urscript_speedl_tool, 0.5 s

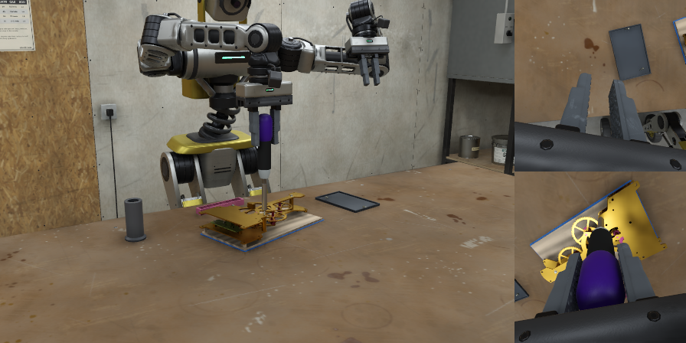R 15 222 1116, 1 100 -1, -89 0 -46, 35. L 316 134 1494, 10 91 -41, -98 0 -22, 20. Base. Camera 450, 0 25 97, 100 1 0

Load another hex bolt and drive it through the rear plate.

speedl(in_tool([-0.001, -0.001, 0.013, 0.00, 0.00, 0.00]), a=5) # right
rq_move(255) # right
speedl(in_tool([0.000, 0.000, 0.000, 0.00, 0.00, 0.00]), a=5) # left
rq_move(209) # left
set_base([0.000, 0.000, 0.000])
